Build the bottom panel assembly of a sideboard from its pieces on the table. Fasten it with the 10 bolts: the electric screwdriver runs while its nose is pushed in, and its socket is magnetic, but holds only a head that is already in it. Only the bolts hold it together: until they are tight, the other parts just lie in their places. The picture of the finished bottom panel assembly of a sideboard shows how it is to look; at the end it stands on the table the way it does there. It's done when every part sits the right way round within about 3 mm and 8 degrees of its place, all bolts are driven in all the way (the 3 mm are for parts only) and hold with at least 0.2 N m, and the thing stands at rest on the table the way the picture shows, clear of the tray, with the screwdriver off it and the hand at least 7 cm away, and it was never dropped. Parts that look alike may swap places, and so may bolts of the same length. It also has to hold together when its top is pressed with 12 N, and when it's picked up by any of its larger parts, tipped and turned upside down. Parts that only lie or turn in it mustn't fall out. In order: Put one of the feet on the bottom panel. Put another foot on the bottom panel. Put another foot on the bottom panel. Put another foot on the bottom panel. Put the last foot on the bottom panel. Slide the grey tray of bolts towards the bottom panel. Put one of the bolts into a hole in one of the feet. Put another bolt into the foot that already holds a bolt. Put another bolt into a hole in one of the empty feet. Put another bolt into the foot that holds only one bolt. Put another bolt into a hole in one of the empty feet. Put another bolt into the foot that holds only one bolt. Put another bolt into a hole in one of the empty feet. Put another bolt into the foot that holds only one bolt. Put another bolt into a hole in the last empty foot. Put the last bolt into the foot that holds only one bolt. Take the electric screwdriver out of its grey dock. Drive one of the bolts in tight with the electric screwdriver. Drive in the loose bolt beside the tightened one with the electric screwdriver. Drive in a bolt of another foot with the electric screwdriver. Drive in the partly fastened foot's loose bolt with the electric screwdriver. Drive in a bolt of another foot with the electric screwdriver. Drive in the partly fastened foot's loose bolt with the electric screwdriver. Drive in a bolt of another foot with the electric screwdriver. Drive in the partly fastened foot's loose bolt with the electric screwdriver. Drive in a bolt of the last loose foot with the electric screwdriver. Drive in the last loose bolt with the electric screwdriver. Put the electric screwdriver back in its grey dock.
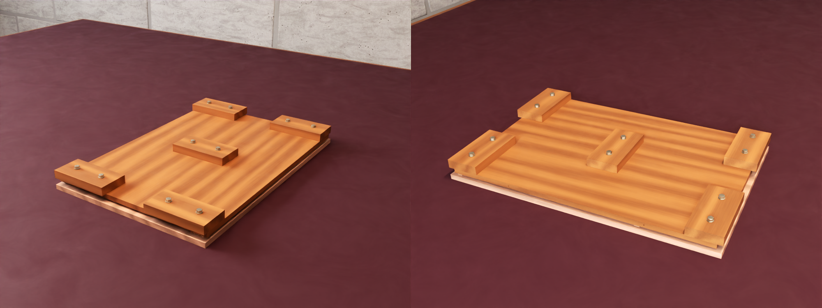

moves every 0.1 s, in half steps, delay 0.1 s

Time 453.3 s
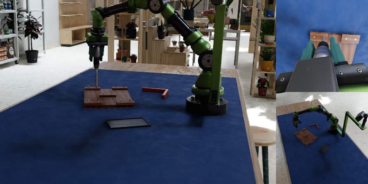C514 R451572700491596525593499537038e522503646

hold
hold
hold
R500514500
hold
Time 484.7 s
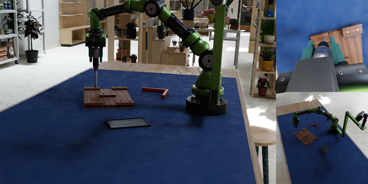C514 R451573700498596527600501506037e518506644

hold
R502502499
R503496500
R516498501501500512500
R531500502500500524500
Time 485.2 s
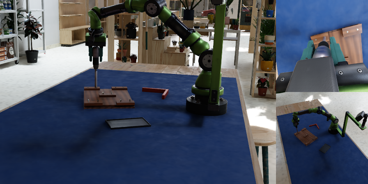C514 R452572700496596528600502506037e521503643

R536502502498500528500
R534504503498502528500
R536508502498500528500
R534510500499500530500
R534512500498500528500
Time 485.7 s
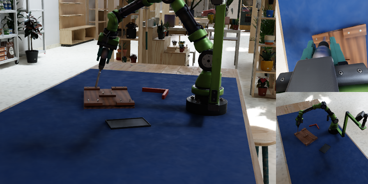C514 R460573701470592526595529506037e536491643

R531512502499500526500
R521500502499500516500
R507484500
R501476494500498497500
R500474490501494494500
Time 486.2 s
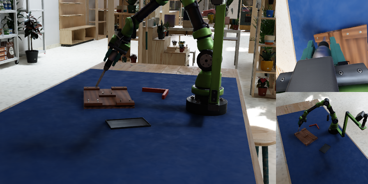C514 R467573701453585525588547506037e547486644

R502476479501484492500
R507478468501476487500
R509480461501474484500
R505482459503472483500
R504484460506472484500
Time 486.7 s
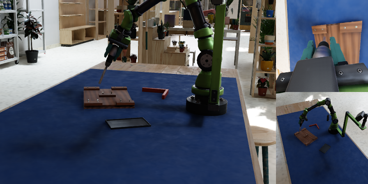C514 R469567693459589518590537523037e550484641

R506484461506472484500
R506488461506472484500
R505490462507470485500
R505494462508470487500
R506496461508472487500
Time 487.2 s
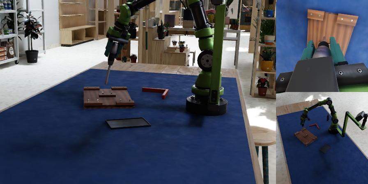C514 R470564682468594514584521550037e552483638

R508500463510472486500
R508502463510472486500
R508502463511474487500
R506502467509474489500
R504508475507482493500
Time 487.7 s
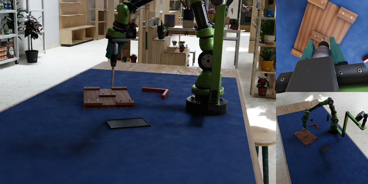C514 R473565672476596516569505572037e554482635

R502514486504490495500
R501510494
R500504497500498500500
hold
hold
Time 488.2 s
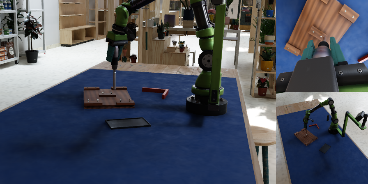C514 R473567669478596517564501577037e554482635

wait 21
R499498498
R491500494
R483504490
R486506490
R491506494
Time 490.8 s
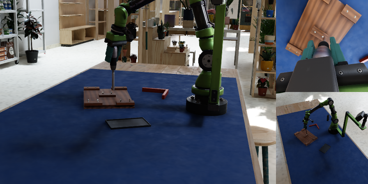C514 R471568667478596517564501577037e552483635

R496508498
R500508500
R500504500
R500502500
R500502500
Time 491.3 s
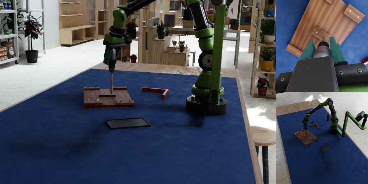C514 R470570667478596517564501577037e551483635

R500502500
R500504500
R500506500
R500508500
R502508499
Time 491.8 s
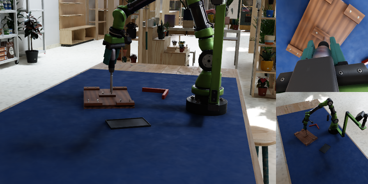C514 R470570667478596517564501577037e550484635

hold
hold
hold
R500506500
hold
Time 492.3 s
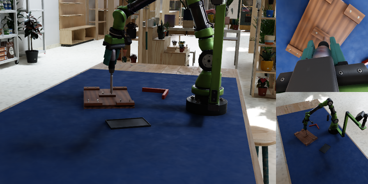C514 R470571667478596517564501577037e550484635

R500504500
hold
hold
hold
hold
hold
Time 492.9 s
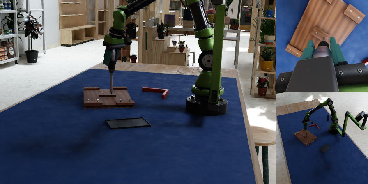C514 R470571667478596517564501577037e550484635

hold
hold
hold
hold
hold
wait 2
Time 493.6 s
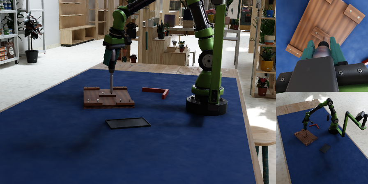C514 R470571667478596517564501577037e550484635

hold
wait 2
R500506500
R500510500
hold
R502508499
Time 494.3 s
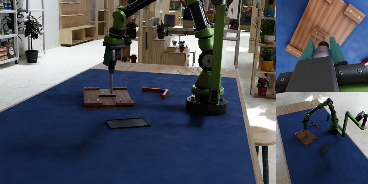C514 R470571667478596517564501577037e550484635

R502510499
hold
R500510500
R500510500
R500510500
